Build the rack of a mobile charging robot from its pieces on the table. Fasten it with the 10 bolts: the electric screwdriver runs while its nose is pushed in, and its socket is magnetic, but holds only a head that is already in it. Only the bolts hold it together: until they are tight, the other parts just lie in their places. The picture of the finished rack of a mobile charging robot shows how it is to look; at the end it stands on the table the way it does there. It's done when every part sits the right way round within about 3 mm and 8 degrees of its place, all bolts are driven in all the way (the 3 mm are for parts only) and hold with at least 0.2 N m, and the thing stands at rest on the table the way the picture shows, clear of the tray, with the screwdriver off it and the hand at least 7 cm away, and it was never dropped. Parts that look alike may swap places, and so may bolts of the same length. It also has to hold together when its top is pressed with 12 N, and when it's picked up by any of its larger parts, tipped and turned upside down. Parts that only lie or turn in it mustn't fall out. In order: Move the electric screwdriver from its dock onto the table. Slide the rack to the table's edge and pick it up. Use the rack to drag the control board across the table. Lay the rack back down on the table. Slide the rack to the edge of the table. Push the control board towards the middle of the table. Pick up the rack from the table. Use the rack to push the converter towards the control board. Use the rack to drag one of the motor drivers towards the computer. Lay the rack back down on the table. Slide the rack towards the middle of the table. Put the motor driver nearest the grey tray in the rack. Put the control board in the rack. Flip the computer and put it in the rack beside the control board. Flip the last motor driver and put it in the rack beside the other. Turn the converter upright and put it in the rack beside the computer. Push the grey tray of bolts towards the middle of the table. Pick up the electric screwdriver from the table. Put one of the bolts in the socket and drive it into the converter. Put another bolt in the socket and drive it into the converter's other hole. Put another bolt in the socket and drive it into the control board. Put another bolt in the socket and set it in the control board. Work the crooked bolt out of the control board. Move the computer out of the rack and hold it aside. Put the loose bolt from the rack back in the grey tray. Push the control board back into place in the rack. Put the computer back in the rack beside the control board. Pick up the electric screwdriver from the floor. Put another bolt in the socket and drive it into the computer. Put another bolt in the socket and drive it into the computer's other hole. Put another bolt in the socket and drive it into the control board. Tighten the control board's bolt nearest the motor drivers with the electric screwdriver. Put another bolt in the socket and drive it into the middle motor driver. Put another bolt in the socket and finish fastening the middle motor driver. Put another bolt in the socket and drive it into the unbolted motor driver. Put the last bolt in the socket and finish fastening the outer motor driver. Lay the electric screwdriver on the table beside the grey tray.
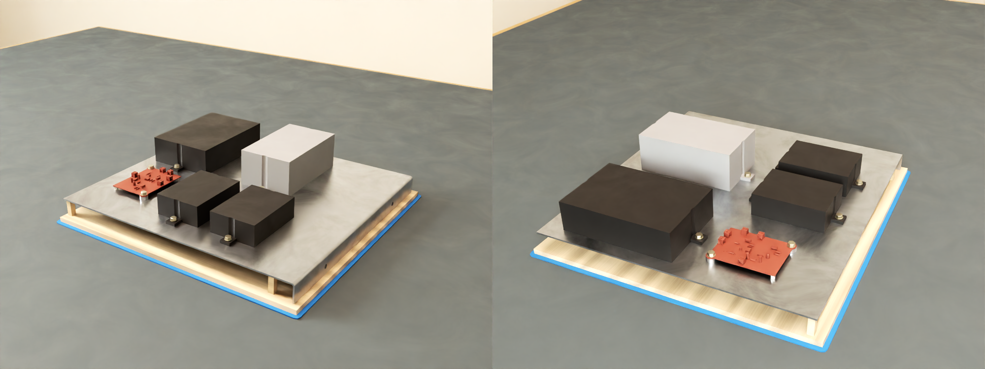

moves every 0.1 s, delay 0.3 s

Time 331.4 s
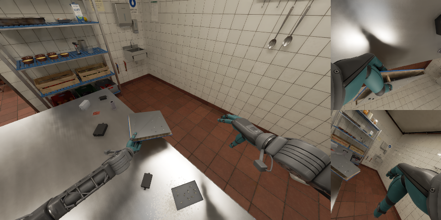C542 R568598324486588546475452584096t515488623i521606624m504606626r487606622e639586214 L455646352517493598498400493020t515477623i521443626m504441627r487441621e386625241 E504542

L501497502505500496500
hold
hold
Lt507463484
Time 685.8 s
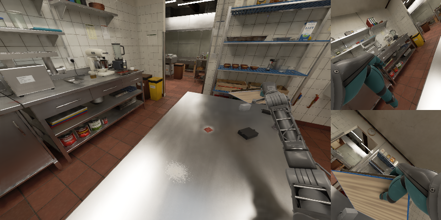C530 R663566425546554571515417553019t515526625i519560625m503559625r487556622e625603300 L385606257479587545535550421096t515512623i522394624m504394625r488393622e405583125 E454530

Rr501496498
Rr501496499
Rr501498499
Rr500497499
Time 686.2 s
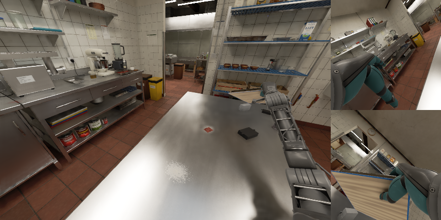C530 R663566425546554571515417553019t515525625i519560625m503559625r487557622e625603300 L385606257479587545535550421096t515512623i522394624m504394625r488393622e405583125 E454530

Rr500498499
Rr500497499
Rr500498499
hold
hold
hold
Rr501497499
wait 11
R502497503
R507501509505502497500
R512506515507504497500
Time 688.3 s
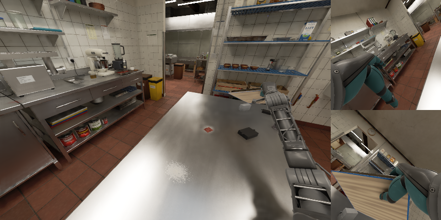C530 R663566425546554571515417553019t515525625i519560625m503559625r487557622e625603300 L385606257479587545535550421096t515512623i522394624m504394625r488393622e405583125 E454530

R515511518508505497500t502549475r500498499e493496510
R514513517508504496500
R511513513508503495500
R508513510509502495500
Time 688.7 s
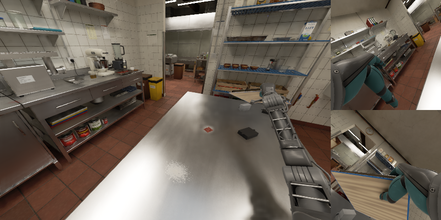C530 R666569429549551571516415550019t515525625i519560625m503558625r487557622e623603302 L385606257478587545535550421096t515512623i522394624m504394625r488393622e405583125 E454530

R505513508510502495500
R503513507510501494500
R502513505510501494500
R500510504508501495500m501493497e468518516
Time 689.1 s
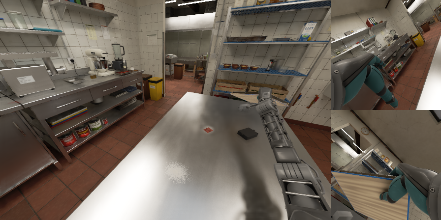C530 R671576435554543573515410542019t515525625i519560625m504558625r487557622e619604306 L385607257478587545535550421096t515512623i522394624m504394625r488393622e405583125 E454530

R497504502e482511509
Rm501493496e491508503
R500494497503500498500m500489494r501493498e494507501
Re496506500
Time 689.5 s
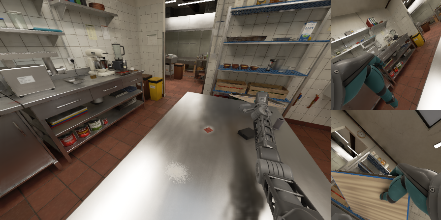C530 R671583438556534575511407534019t514527624i519561625m504560626r487559623e607610313 L384606257478587545535550421096t515512623i522394624m504394625r488393622e405583125 E454530

R499494497t505547476e497506499
Rm501490495e497505498
Re498506499
Rr501494498e497506499
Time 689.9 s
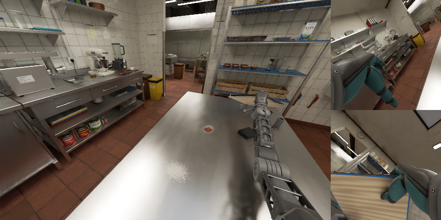C530 R667584434556533576511406533019t513527624i519561625m503560626r487560623e601612310 L381608252478587545535550421096t515512623i522394624m504394625r488393622e402586120 E454530

Re498506499
Re497505499
Re497506499
Rt506548476e497506499
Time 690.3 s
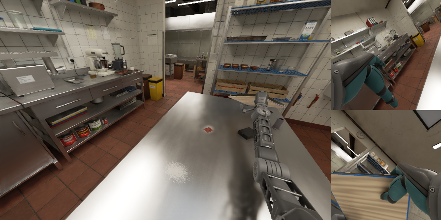C530 R672582438556533576511406533019t513527624i519561625m503560626r487560623e605610314 L385606257479587545535550421096t515512623i522394624m504394625r488393622e405583125 E454530

Re498507499
Rr501493497e509504493
Re509504493
Re503504496
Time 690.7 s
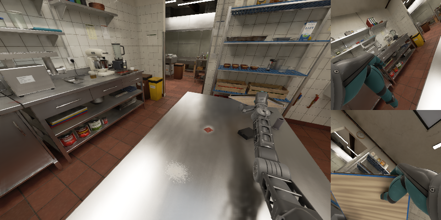C530 R672582438556533576511406533019t513527624i519561625m503560626r487560623e605610314 L385606257479587545535550421096t515512623i522394624m504394625r488393622e405583125 E454530

R498494498502500499500t506548475e498505499
R498494498e498505499
Re498505499
Re498505499
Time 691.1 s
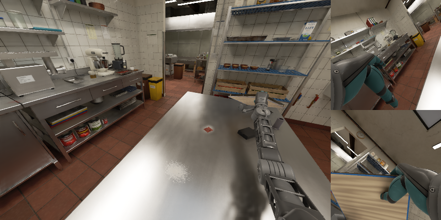C530 R671582438556533576511406533019t513526624i519561625m503560626r487559623e608610313 L385606257479587545535550421096t515512623i522394624m504394625r488393622e405583125 E454530

Re498506499
Re498506499
Re498505499
Re498505499
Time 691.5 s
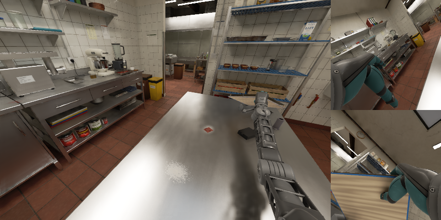C530 R672582437557533575511406533019t513527624i519561625m503560626r487559623e608610312 L385606257479587545535550421096t515512623i522394624m504394625r488393622e405583125 E454530

Re498505499
Re498505499
Rt507548475e498505499
Re498506499
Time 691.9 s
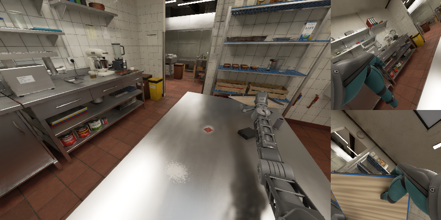C530 R671582437556533575511406533019t513527624i519561625m503560626r487559623e608610312 L385606257479587545535550421096t515512623i522394624m504394625r488393622e405583125 E454530

Re498505499
Re498505499
Re498505499
Re498505499
